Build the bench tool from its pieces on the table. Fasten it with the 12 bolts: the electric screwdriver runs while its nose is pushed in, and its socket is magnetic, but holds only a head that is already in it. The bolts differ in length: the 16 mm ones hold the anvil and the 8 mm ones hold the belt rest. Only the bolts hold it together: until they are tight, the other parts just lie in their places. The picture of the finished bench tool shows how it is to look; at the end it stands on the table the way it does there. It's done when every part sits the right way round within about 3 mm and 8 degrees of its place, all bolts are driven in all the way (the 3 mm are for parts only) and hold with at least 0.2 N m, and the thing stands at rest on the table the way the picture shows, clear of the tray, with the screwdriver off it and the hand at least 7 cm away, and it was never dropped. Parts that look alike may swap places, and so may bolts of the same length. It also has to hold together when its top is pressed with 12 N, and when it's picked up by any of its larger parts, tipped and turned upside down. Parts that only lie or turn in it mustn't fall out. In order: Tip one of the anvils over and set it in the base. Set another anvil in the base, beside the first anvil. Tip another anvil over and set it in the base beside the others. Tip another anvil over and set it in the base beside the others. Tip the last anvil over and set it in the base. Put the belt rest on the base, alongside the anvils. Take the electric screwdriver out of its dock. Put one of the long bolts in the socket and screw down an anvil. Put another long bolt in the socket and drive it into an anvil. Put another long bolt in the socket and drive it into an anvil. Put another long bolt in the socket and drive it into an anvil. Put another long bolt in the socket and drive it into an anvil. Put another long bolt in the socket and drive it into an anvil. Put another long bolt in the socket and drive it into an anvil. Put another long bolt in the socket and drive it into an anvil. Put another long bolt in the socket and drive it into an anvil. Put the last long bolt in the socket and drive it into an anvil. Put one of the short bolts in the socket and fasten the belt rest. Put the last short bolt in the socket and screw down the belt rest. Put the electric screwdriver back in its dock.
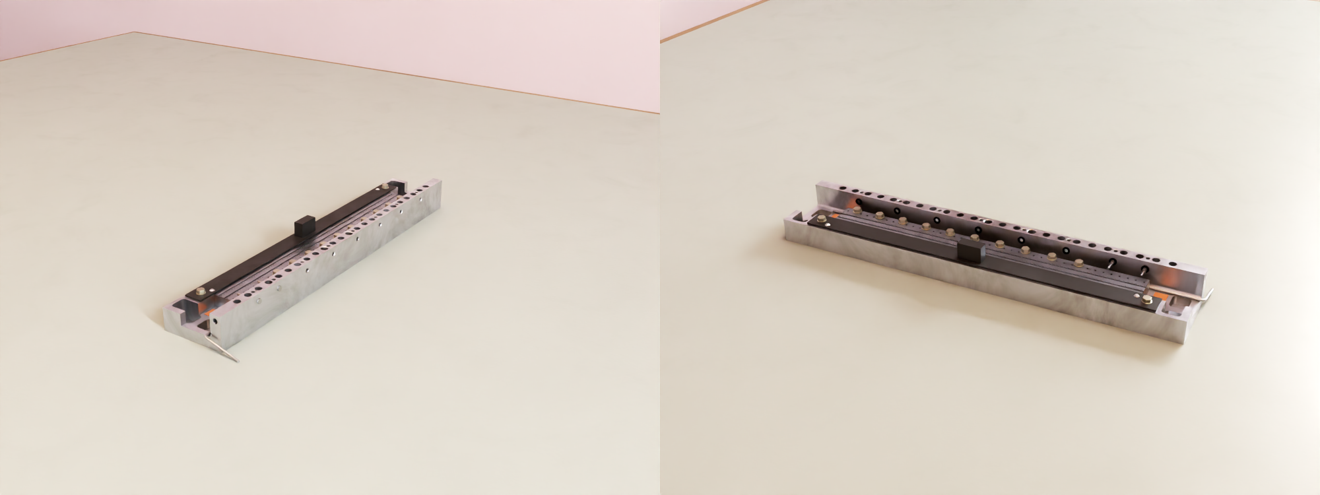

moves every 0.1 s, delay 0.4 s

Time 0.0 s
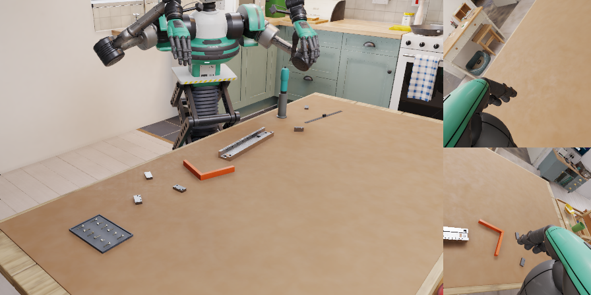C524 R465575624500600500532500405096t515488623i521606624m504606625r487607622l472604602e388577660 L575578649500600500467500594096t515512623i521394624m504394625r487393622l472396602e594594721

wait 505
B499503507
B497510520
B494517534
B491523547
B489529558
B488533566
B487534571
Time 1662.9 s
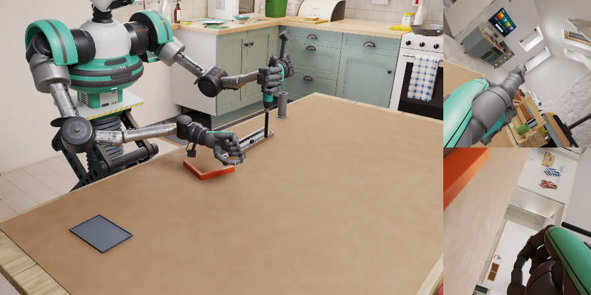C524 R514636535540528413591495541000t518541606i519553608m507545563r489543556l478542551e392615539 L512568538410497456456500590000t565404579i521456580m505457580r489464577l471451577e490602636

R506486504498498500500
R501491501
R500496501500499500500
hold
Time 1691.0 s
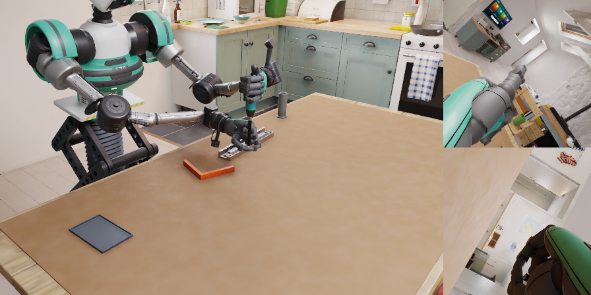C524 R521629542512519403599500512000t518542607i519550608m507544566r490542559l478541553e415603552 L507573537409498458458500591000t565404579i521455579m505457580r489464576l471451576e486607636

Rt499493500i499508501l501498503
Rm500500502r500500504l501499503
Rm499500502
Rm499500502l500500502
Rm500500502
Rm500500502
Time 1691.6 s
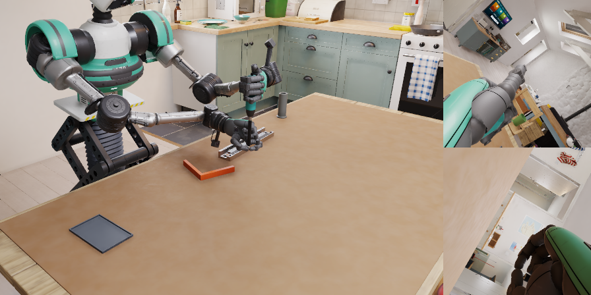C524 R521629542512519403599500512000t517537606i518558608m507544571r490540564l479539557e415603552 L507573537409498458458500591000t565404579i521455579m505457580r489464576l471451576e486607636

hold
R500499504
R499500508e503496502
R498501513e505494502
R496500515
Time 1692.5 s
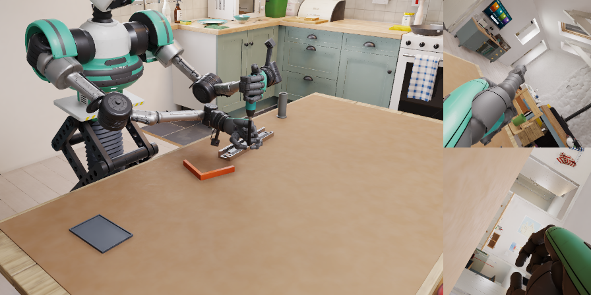C524 R520629547512519403599500513001t517535606i518559608m506543574r490540566l479539559e416602554 L507573537409498458458500591000t565404579i521455579m505457580r489464576l471451576e486607636

R453482496515505498500e473508471 L494511529
R452483495516506498500 L492514536
R454484491516506498500 L492516539
R456485486517506498500 L492517541
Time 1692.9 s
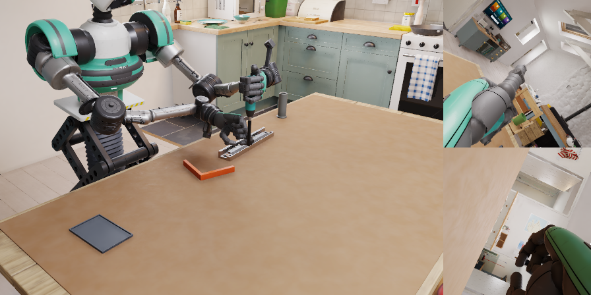C524 R505625547509536407600495508001t517535606i518559608m506543574r490540566l479539559e409603543 L506575542409498458458500591000t565404579i521455579m505457580r489464576l471451576e485609640

R458486481517507499500 L491517542
R458488479517507499500 L490515542
R458489477517506498500 L491515542
R458491475517506498500 L492516542
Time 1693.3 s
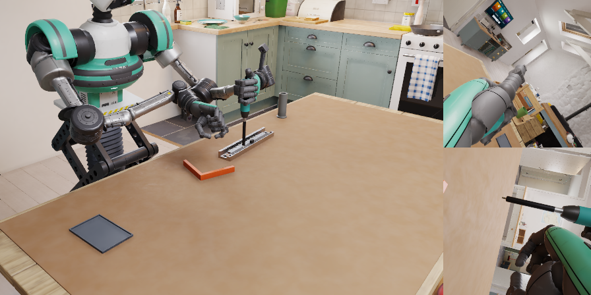C524 R488620544505555417600492500001t517535606i518559608m506543574r490540566l479539559e395607532 L503582556410498457457500590000t565404579i521455579m505457580r489464576l471451576e480617654

R458491473518506498500 L492517540
R459491472518506498500 L493518535
R461492470517506498500 L495519522499501499500
R463495467517506499500 L497518509
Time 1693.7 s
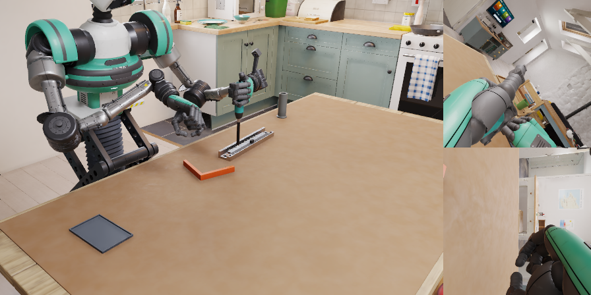C524 R467616534500577436599490488001t517535606i518559608m506543574r490540566l479539559e379609525 L498590577410498457457500590000t565404579i521455579m505457580r489464576l471451576e472622668

R466498462518506499500 L499512501
R470499459518506498500
R473500456517506498500
R476501455516506498500
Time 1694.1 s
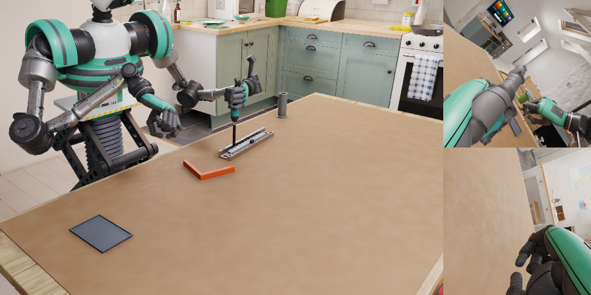C524 R451614521498591458597492478001t517535606i518559608m506543574r490540566l479539559e359608520 L497598585409498458458501591000t565404579i521455579m505457580r489464576l471451576e466625676

R477502454515505498500 L500499501
R478502455515505498500
R482502464512504498500
R487503475509503499500
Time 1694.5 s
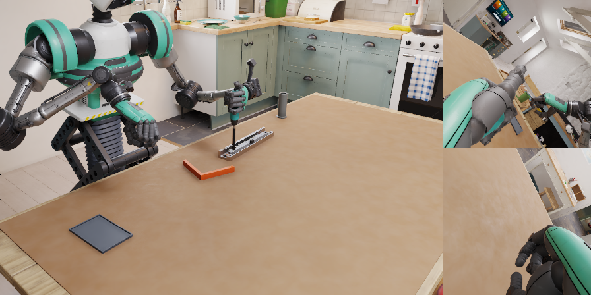C524 R440615503498598483595496468001t517535606i518559608m506543574r490540566l479539559e342603519 L497598585409498458458501591000t565404579i521455579m505457580r489464576l471451576e465625675

R493502487
hold
hold
R500500501500500500500
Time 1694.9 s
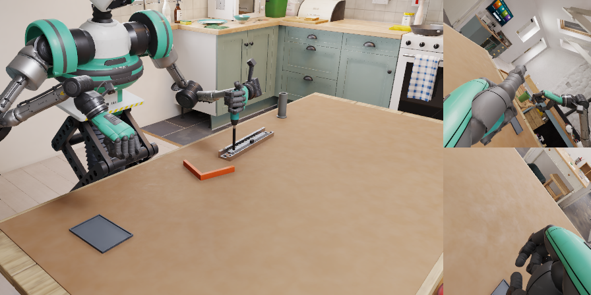C524 R433616491500600499593500464001t517535606i518559608m506543574r490540566l479539559e335600519 L497598585409498458458501591000t565404579i521455579m505457580r489464576l471451576e465625675

hold
hold
R499499500
hold
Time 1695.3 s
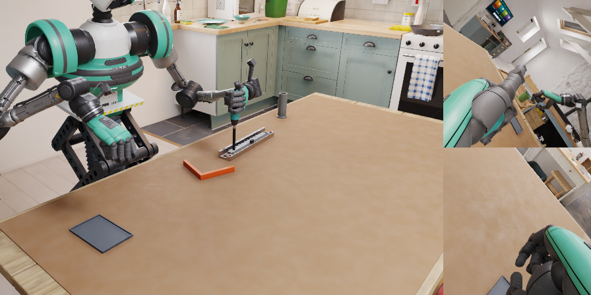C524 R433616490500600500593500463001t517535606i518559608m506543574r490540566l479539559e335600519 L497598585409498458458501591000t565404579i521455579m505457580r489464576l471451576e465625675

hold
hold
hold
hold
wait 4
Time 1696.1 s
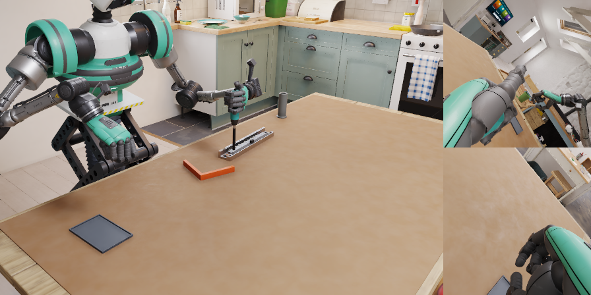C524 R433616490500600500593500463001t517535606i518559608m506543574r490540566l479539559e335600519 L497598585409498458458501591000t565404579i521455579m505457580r489464576l471451576e465625675

hold
hold
hold
hold
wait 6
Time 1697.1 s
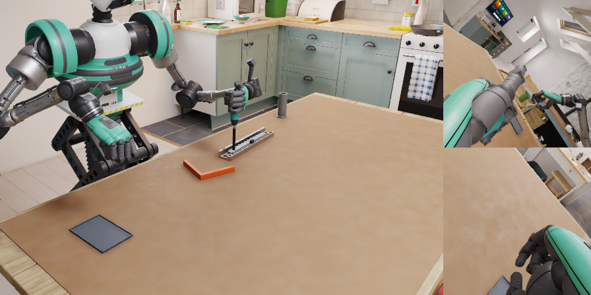C524 R433616490500600500593500463001t517535606i518559608m506543574r490540566l479539559e335600519 L497598585409498458458501591000t565404579i521455579m505457580r489464576l471451576e465625675

hold
hold
hold
hold
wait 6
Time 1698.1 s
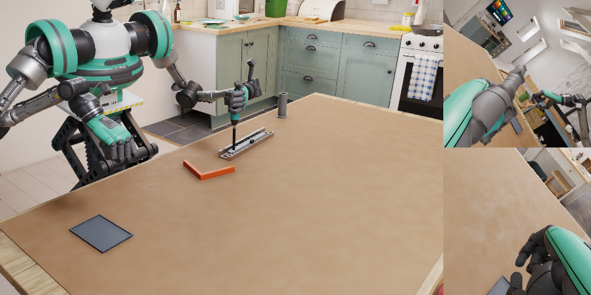C524 R433616490500600500593500463001t517535606i518559608m506543574r490540566l479539559e335600519 L497598585409498458458501591000t565404579i521455579m505457580r489464576l471451576e465625675

hold
hold
hold
hold
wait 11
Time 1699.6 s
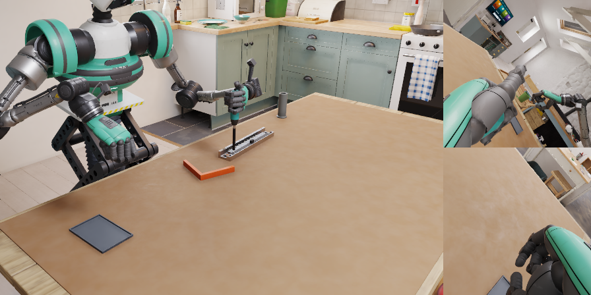C524 R433616490500600500593500463001t517535606i518559608m506543574r490540566l479539559e335600519 L497598585409498458458501591000t565404579i521455579m505457580r489464576l471451576e465625675

hold
hold
hold
hold
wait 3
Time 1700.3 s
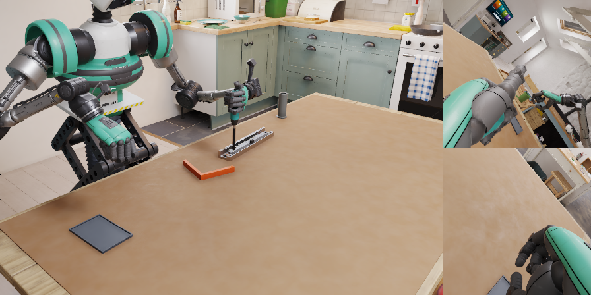C524 R433616490500600500593500463001t517535606i518559608m506543574r490540566l479539559e335600519 L497598585409498458458501591000t565404579i521455579m505457580r489464576l471451576e465625675

hold
hold
hold
hold
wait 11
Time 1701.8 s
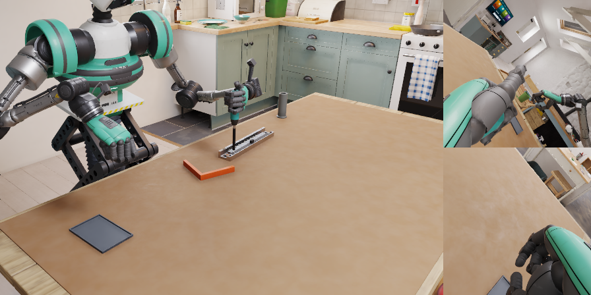C524 R433616490500600500593500463001t517535606i518559608m506543574r490540566l479539559e335600519 L497598585409498458458501591000t565404579i521455579m505457580r489464576l471451576e465625675

hold
hold
hold
hold
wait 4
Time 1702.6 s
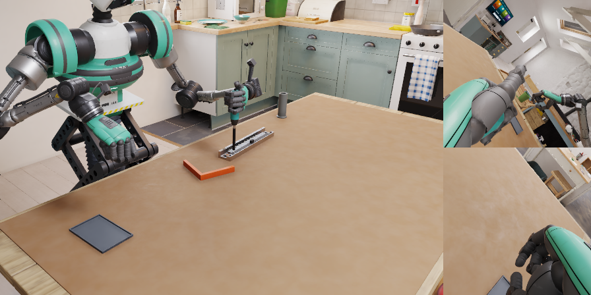C524 R433616490500600500593500463001t517535606i518559608m506543574r490540566l479539559e335600519 L497598585409498458458501591000t565404579i521455579m505457580r489464576l471451576e465625675

hold
hold
hold
hold
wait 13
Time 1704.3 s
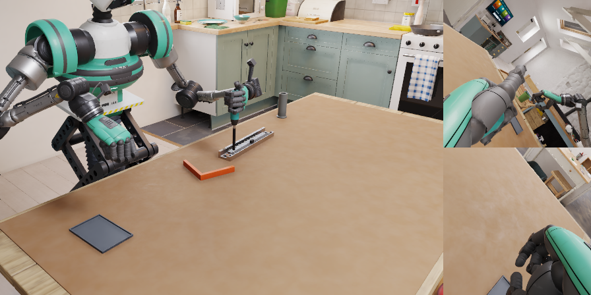C524 R433616490500600500593500463001t517535606i518559608m506543574r490540566l479539559e335600519 L497598585409498458458501591000t565404579i521455579m505457580r489464576l471451576e465625675

hold
hold
hold
hold
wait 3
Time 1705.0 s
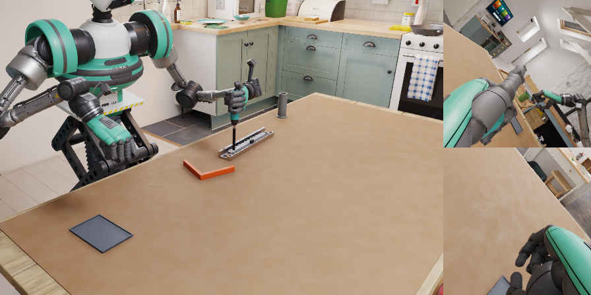C524 R433616490500600500593500463001t517535606i518559608m506543574r490540566l479539559e335600519 L497598585409498458458501591000t565404579i521455579m505457580r489464576l471451576e465625675

hold
hold
hold
hold
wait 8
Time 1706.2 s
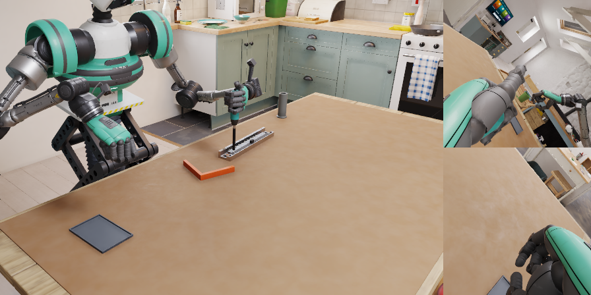C524 R433616490500600500593500463001t517535606i518559608m506543574r490540566l479539559e335600519 L497598585409498458458501591000t565404579i521455579m505457580r489464576l471451576e465625675

hold
hold
hold
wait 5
L499500501
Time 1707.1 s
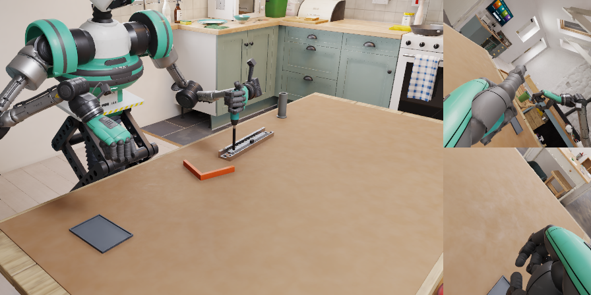C524 R433616490500600500593500463001t517535606i518559608m506543574r490540566l479539559e335600519 L497598585409498458458501591000t565404579i521455579m505457580r489464576l471451576e465625675

L498502501
hold
L499500501
hold
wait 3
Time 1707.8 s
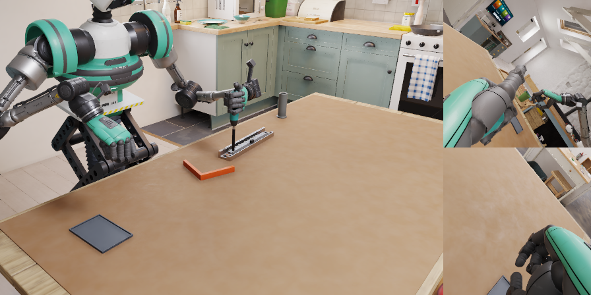C524 R433616490500600500593500463001t517535606i518559608m506543574r490540566l479539559e335600519 L496599585409498458458501591000t565404579i521455579m505457580r489464576l471451576e465625676

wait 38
L499499500
L498499499
hold
hold
hold
L500499501
hold
hold
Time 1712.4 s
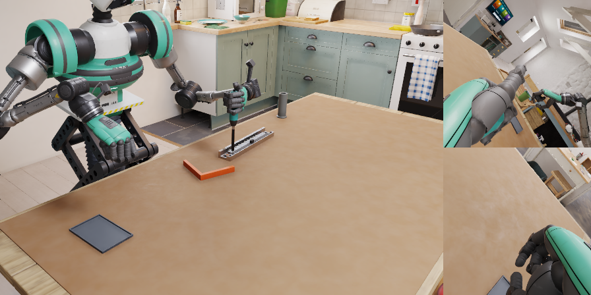C524 R433616490500600500593500463001t517535606i518559608m506543574r490540566l479539559e335600519 L496599585409498458458501591000t565404579i521455579m505457580r489464576l471451576e465625676

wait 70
L499499499
hold
L499500499
L499502500
L499503500
L499502501
L500499500m500500497
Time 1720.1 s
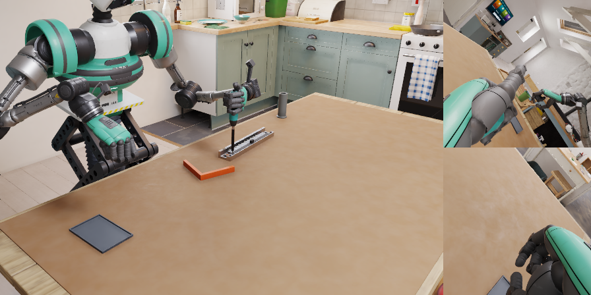C524 R433616490500600500593500463001t517535606i518559608m506543574r490540566l479539559e335600519 L496599584409498458458501591000t565404579i521455579m505457580r489464576l471451576e465625676

L500499500
hold
hold
hold
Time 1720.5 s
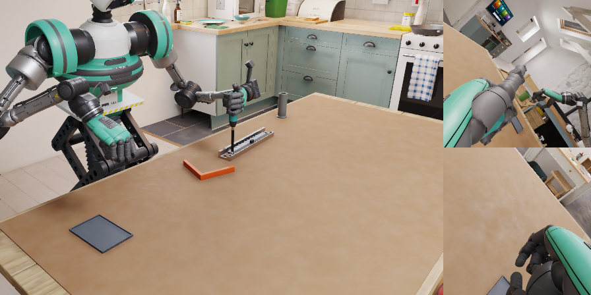C524 R433616490500600500593500463001t517535606i518559608m506543574r490540566l479539559e335600519 L495600585409498458458501591000t565404579i521455579m505457580r489464576l471451576e464625676

hold
hold
hold
hold
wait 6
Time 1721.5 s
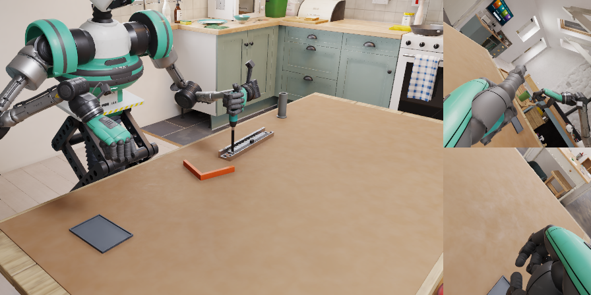C524 R433616490500600500593500463001t517535606i518559608m506543574r490540566l479539559e335600519 L496600585409498458458501591000t565404579i521455579m505457580r489464576l471451576e464625676

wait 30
L500499501
hold
L501500500
hold
L501500500
hold
L499500500
L499501500
L499502501
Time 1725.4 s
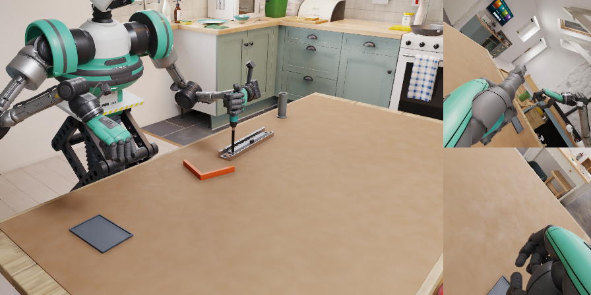C524 R433616490500600500593500463001t517535606i518559608m506543574r490540566l479539559e335600519 L496600585409498458458501591000t565404579i521455579m505457580r489464576l471451576e464625676

L499502501
L499502501
L500499500
hold
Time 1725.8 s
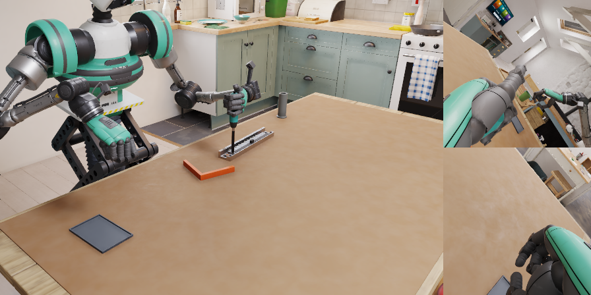C524 R433616490500600500593500463001t517535606i518559608m506543574r490540566l479539559e335600519 L496601585409498458458501591000t565404579i521455579m505457580r489464576l471451576e464625676

hold
hold
hold
hold
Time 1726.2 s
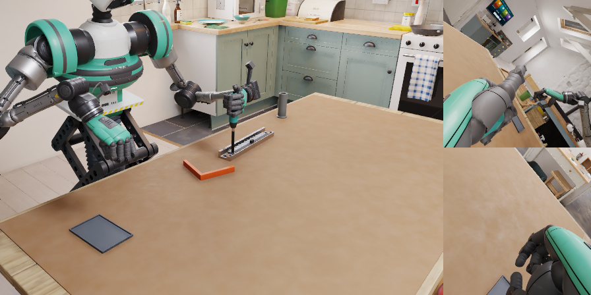C524 R433616490500600500593500463001t517535606i518559608m506543574r490540566l479539559e335600519 L496601585409498458458501591000t565404579i521455579m505457580r489464576l471451576e464625676

hold
hold
hold
hold
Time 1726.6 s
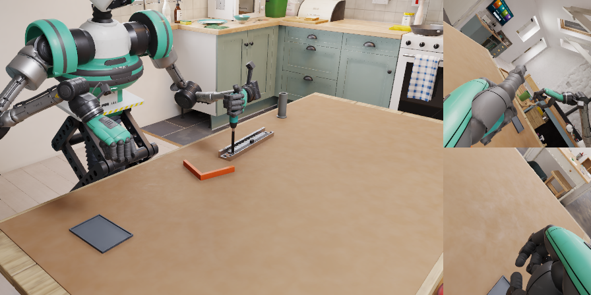C524 R433616490500600500593500463001t517535606i518559608m506543574r490540566l479539559e335600519 L496601585409498458458501591000t565404579i521455579m505457580r489464576l471451576e464625676

hold
hold
hold
hold
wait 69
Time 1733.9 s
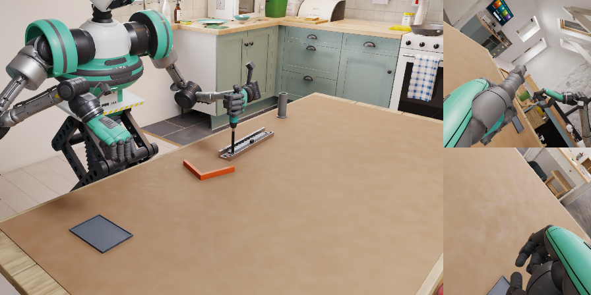C524 R433616490500600500593500463001t517535606i518559608m506543574r490540566l479539559e335600519 L496601585409498458458501591000t565404579i521455579m505457580r489464576l471451576e464625676

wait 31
L499501500
L499503500
L499505500
hold
hold
L501504500
hold
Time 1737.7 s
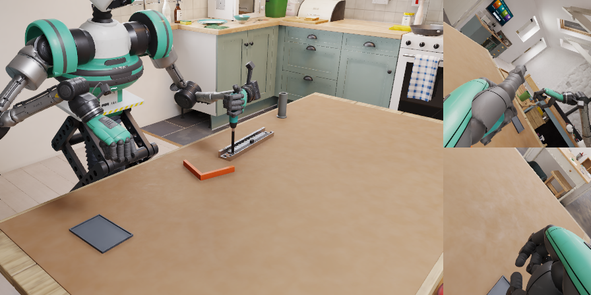C524 R433616490500600500593500463001t517535606i518559608m506543574r490540566l479539559e335599519 L496601585409498458458502591000t565404579i521455579m505457580r489464576l471451576e464625676

Li500501498
hold
L500504500
hold
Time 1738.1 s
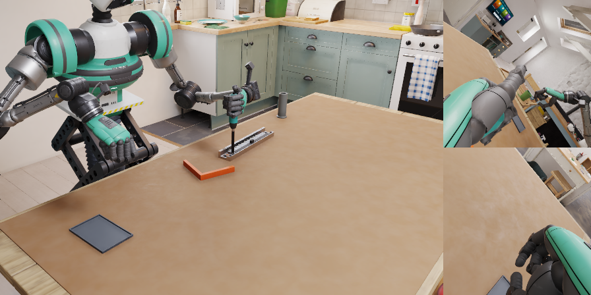C524 R433616490500600500593500463001t517535606i518559608m506543574r490540566l479539559e335600519 L496602585409499458458502591000t565404579i521455579m505457580r489464576l471451576e464625676

L501504500
hold
hold
L500504500
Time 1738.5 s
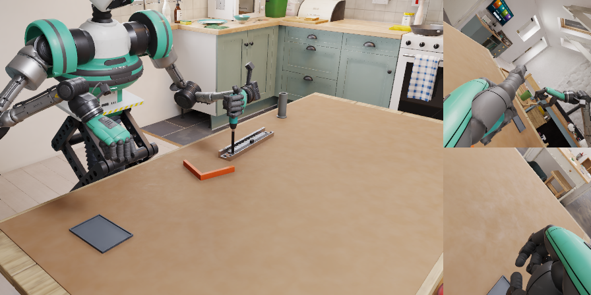C524 R433616490500600500593500463001t517535606i518559608m506543574r490540566l479539559e335600519 L495602585409499458458502591000t565404579i521456579m505457580r489464576l471451576e464625676

hold
hold
L501504501
hold
